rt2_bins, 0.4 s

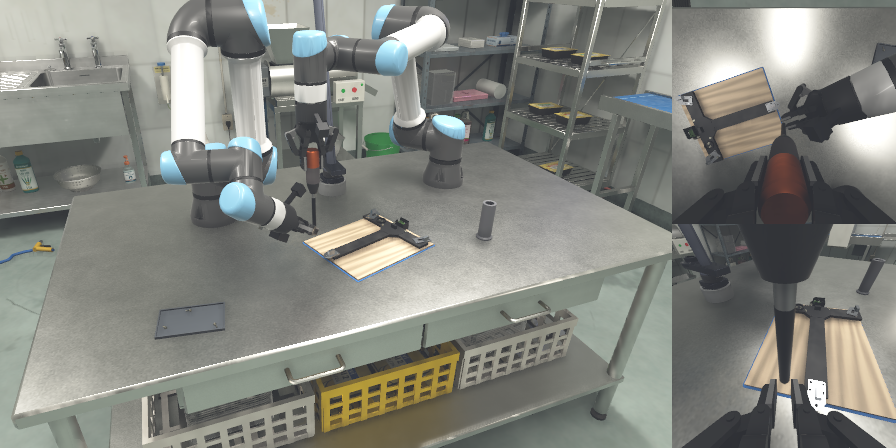R 402 -211 96, -40 70 -59, 87 50 0, 15. L 392 -192 281, 2 0 -100, 0 -100 0, 35. Camera 1451 -522 700, -82 31 -48, 35 94 0

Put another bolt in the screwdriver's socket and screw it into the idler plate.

0 133 119 135 127 126 130 210 129 133 136 128 128 128 254
